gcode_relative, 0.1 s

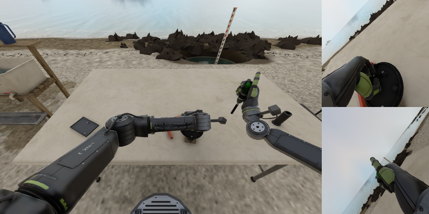R 552 -345 302, 81 54 20, 51 -84 22, 0, tips 68 94 80, 22 47 83, 6 36 71, -12 35 71, -28 43 74. L 487 -167 55, 7 0 -100, -100 -5 -7, 5, tips 18 -32 106, 18 -62 108, 7 -43 74, -10 -40 66, -21 -39 59. Base. Head 0 45. Camera 104 -4 591, 71 0 -71, 0 -100 0

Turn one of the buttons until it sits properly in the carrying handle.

T2 G91 G1 X0.0 Y0.0 Z0.0 A0.0 B0.0 C0.0 S3.6
T2 M100 (thumb) 0.0 -2.9 -0.3
T2 M100 (index) 0.0 2.4 -0.5
